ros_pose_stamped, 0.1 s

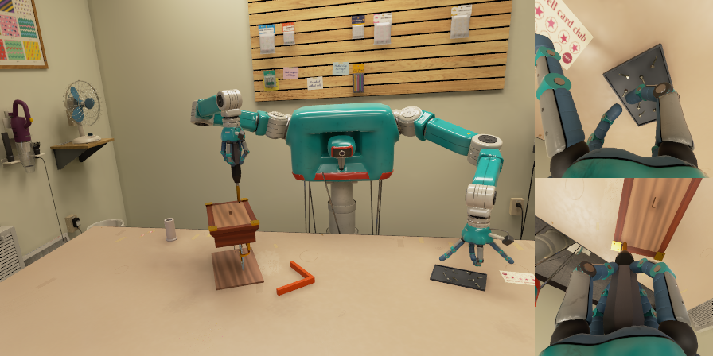R 401 -367 351, -2 0 -100, -18 -98 0, 25, tips 0 -19 122, 20 0 122, 0 19 123, -18 0 123. L 530 390 46, 0 0 -100, 100 -7 0, 12, tips 0 13 111, 96 0 108, 0 -13 111, -92 0 112. Base. Camera 1654 -11 643, -95 -19 -27, -17 98 -7
right_pose: {position: {x: 0.4009, y: -0.3674, z: 0.3514}, orientation: {x: 0.996, y: -0.088, z: -0.011, w: 0.000}}
right_gripper: {position: 0.0248}
right_thumb: {thumb_x: 0.0000, thumb_y: -0.0195, thumb_z: 0.1224}
right_index: {index_x: 0.0199, index_y: 0.0000, index_z: 0.1223}
right_middle: {middle_x: 0.0000, middle_y: 0.0187, middle_z: 0.1231}
right_ring: {ring_x: -0.0180, ring_y: 0.0000, ring_z: 0.1225}
left_pose: {position: {x: 0.5301, y: 0.3897, z: 0.0463}, orientation: {x: 0.732, y: 0.682, z: 0.000, w: 0.001}}
left_gripper: {position: 0.0120}
left_thumb: {thumb_x: 0.0000, thumb_y: 0.0127, thumb_z: 0.1111}
left_index: {index_x: 0.0963, index_y: 0.0000, index_z: 0.1085}
left_middle: {middle_x: 0.0000, middle_y: -0.0128, middle_z: 0.1112}
left_ring: {ring_x: -0.0920, ring_y: 0.0000, ring_z: 0.1122}
base: {forward: 0.0000, left: 0.0000, turn_left: 0.000}

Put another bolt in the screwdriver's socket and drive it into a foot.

right_pose: {position: {x: 0.4009, y: -0.3675, z: 0.3488}, orientation: {x: 0.996, y: -0.088, z: -0.013, w: 0.000}}
right_gripper: {position: 0.0101}
right_thumb: {thumb_x: 0.0010, thumb_y: 0.0045, thumb_z: 0.1084}
right_index: {index_x: -0.0142, index_y: -0.0020, index_z: 0.0983}
right_middle: {middle_x: 0.0040, middle_y: -0.0163, middle_z: 0.0971}
right_ring: {ring_x: 0.0120, ring_y: -0.0020, ring_z: 0.1026}
left_pose: {position: {x: 0.5304, y: 0.3896, z: 0.0462}, orientation: {x: 0.732, y: 0.682, z: 0.000, w: 0.001}}
left_gripper: {position: 0.0119}
left_thumb: {thumb_x: 0.0000, thumb_y: 0.0126, thumb_z: 0.1115}
left_index: {index_x: 0.0959, index_y: 0.0000, index_z: 0.1089}
left_middle: {middle_x: 0.0000, middle_y: -0.0123, middle_z: 0.1112}
left_ring: {ring_x: -0.0959, ring_y: 0.0000, ring_z: 0.1083}
